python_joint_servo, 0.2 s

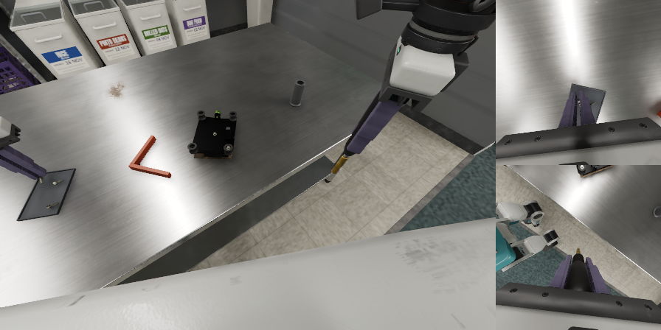R joints 99 63 -73 125 -72 108 13, 340 -260 219, 0 0 -100, 79 -62 0, 34. L joints 62 58 -52 60 -108 94 19, 511 535 35, 1 -1 -100, 39 -92 1, 8. Torso joints 284. Camera 140 -12 481, 55 -9 -83, -17 -99 0
right.servo_j([1.726, 1.105, -1.268, 2.181, -1.250, 1.884, 0.235])
right.gripper.move(0.034)
left.servo_j([1.089, 1.021, -0.915, 1.041, -1.889, 1.635, 0.331])
left.gripper.move(0.008)
torso.move(0.284)

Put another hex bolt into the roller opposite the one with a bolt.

right.servo_j([1.728, 1.104, -1.266, 2.180, -1.248, 1.886, 0.236])
right.gripper.move(0.024)
left.servo_j([1.096, 1.018, -0.883, 1.074, -1.824, 1.640, 0.265])
left.gripper.move(0.000)
